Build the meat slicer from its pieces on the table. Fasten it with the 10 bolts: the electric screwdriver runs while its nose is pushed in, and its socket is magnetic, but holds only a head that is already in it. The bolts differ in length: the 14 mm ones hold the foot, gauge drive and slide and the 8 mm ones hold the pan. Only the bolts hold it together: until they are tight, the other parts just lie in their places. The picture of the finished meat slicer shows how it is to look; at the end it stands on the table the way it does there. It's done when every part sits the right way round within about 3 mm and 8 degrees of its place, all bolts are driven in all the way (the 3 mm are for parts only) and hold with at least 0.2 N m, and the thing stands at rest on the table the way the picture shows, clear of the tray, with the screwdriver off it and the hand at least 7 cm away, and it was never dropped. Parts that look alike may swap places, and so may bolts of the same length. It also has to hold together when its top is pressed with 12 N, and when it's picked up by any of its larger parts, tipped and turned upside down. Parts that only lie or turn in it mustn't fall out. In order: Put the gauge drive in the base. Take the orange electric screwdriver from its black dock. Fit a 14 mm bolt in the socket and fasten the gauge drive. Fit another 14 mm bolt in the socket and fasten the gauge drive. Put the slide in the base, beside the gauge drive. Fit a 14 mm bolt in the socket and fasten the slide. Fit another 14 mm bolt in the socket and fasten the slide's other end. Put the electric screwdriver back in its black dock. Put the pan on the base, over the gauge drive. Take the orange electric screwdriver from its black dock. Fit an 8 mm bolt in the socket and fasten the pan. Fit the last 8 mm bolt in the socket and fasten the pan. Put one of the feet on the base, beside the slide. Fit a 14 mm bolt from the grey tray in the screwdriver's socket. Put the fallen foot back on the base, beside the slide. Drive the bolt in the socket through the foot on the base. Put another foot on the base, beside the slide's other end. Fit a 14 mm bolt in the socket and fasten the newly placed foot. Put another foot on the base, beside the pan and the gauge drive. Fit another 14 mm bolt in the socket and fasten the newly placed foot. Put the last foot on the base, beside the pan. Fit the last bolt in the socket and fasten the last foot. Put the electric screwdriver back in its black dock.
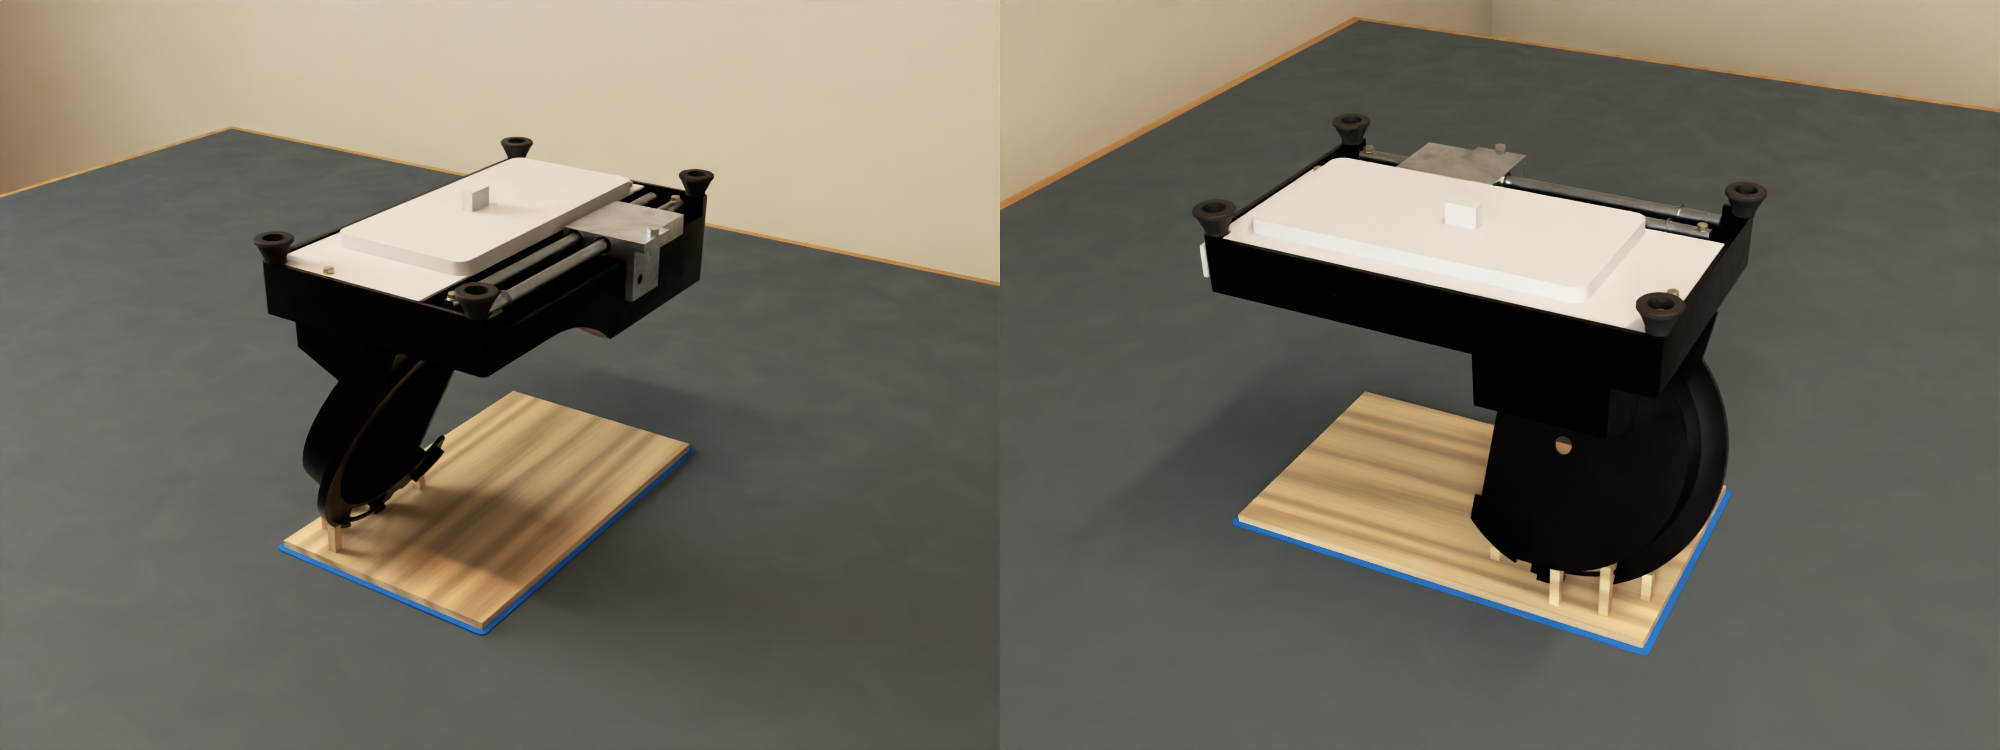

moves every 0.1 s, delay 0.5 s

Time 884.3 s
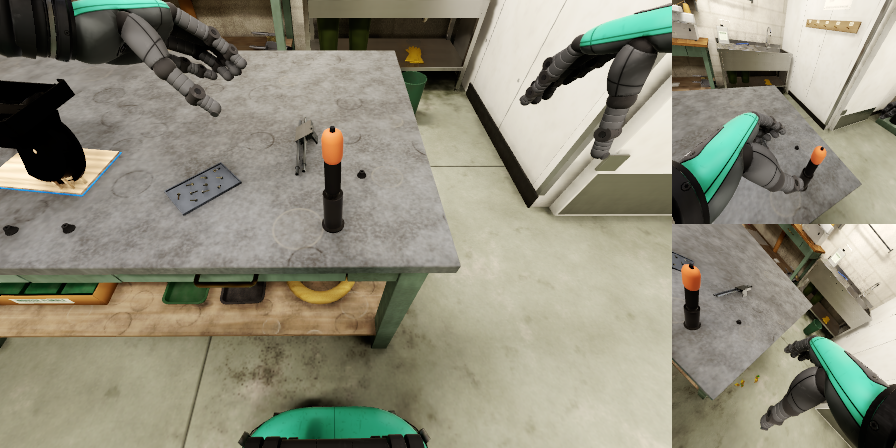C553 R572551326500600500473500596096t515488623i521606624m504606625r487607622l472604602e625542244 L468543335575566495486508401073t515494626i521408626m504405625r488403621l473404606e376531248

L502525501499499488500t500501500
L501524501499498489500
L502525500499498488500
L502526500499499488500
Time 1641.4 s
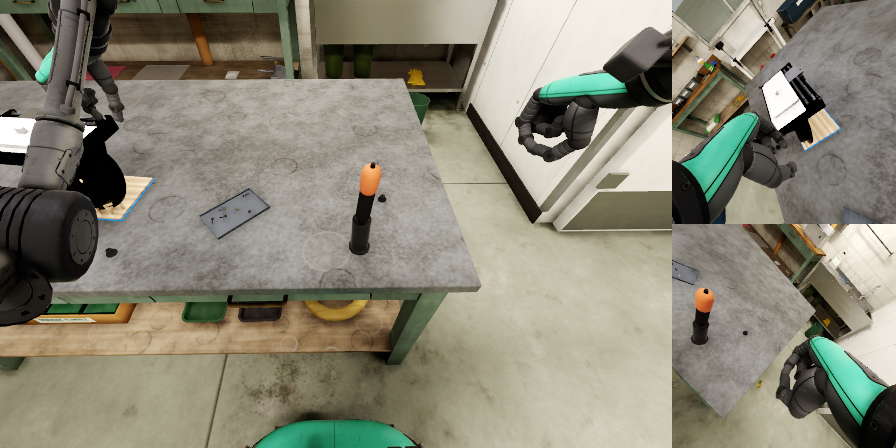C551 R571563331500600501473499596000t517542605i519550606m507544565r490542557l479541552e626538242 L395568371499600499599501488013t515473624i515433625m507457574r490459566l479461560e423556290

hold
hold
hold
hold
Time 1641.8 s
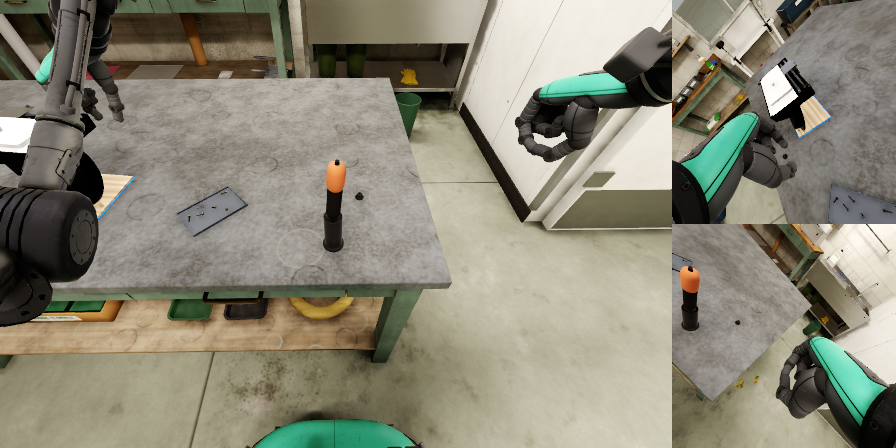C551 R571563331500600501473499596000t517542605i519550606m507544565r490542557l479541552e625538242 L395567371499600499599501488013t515473624i515433625m507457574r490459566l479461560e423556290

hold
hold
hold
hold
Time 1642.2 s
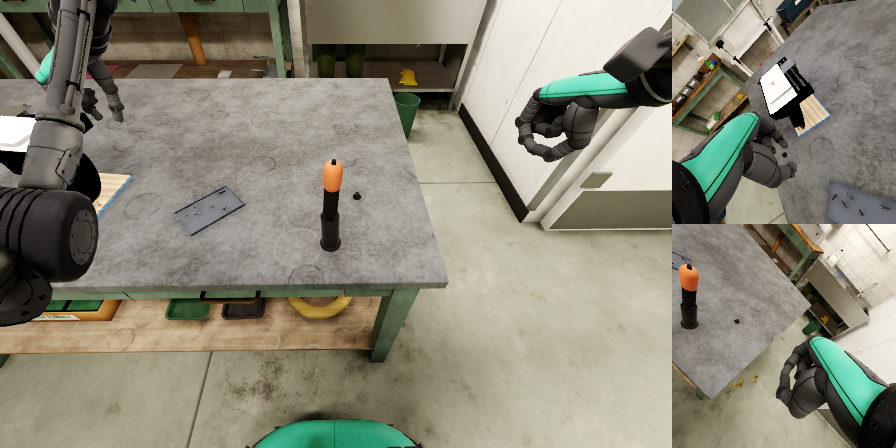C551 R572562331500600501473499596000t517542605i519550606m507544565r490542557l479541552e627538242 L395568371499600499599501488013t515473624i515433625m507457574r490459566l479461560e424556290

hold
hold
hold
hold
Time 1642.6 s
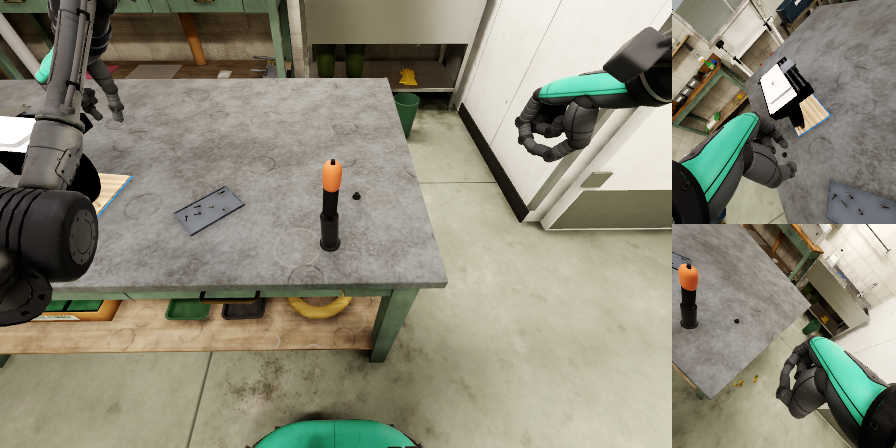C551 R572563331500600501473499596000t517542605i519550606m507544565r490542557l479541552e626538242 L395568371499600499599501488013t515473624i515433625m507457574r490459566l479461560e423556291

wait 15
Lt500501501i500498501
Lt499509502i500489502m499499511r500500503l500501501
Lt499523502i501476502m498490532r500500525l501503513
Lt500532499i503469499m496462547r498474551l499491537
Lt501528497i503477497m497441536r496440549l494458546
Lt501518497i505485497m500449517r497441528l491439529
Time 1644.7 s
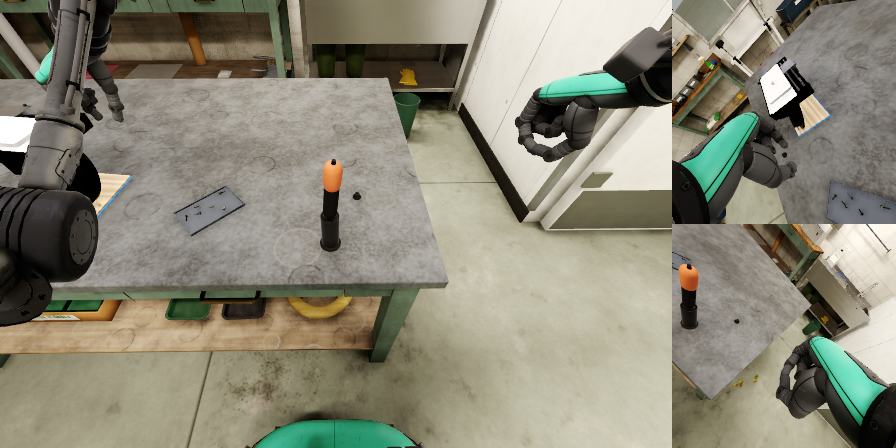C551 R572562331500600501473499596000t517542605i519550606m507544565r490542557l479541552e626538242 L395568371499600499599501488013t515473624i515433625m507457574r490459566l479461560e424556290

Li503493498m501475502r500462505l494448504
Lm501491499r501484498l499478495
Ll501491495
Ll500494497
